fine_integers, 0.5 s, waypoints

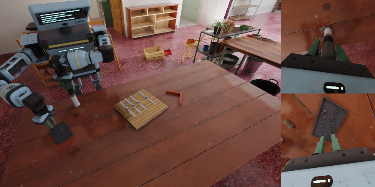R 569 -234 82, 0 0 -100, 88 -48 0, 22. L 356 -95 172, 0 0 -100, -41 -91 0, 54. Base. Camera 1260 88 766, -70 29 -66, 40 91 -3
56919,-23397,8221,-27036,-15979,-52,2206,35594,-9501,17155,30722,-6529,36,5390,0,0,0

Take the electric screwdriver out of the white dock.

54745,-24870,5549,-24709,-19427,-90,982,35564,-9579,16927,30710,-6534,58,0,6,23,0
